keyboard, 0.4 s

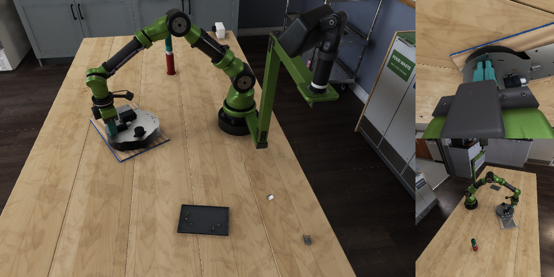R -351 692 845, 2 100 3, -50 -1 87, 6. Camera 765, 0 65 76, 100 0 0

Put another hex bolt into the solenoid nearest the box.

> f2 s1 x6
